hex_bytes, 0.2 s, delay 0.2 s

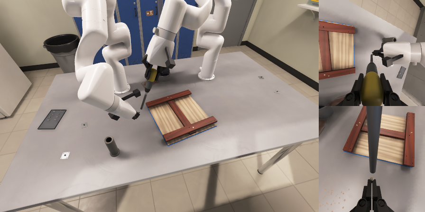R -131 529 471, 44 83 34, 61 0 -79, 2. L -36 347 542, -34 90 -25, -81 -42 -40, 34. Camera 658, -1 71 71, 100 2 0

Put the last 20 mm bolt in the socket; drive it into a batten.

805802808800800800FFF800800800800800800FFF
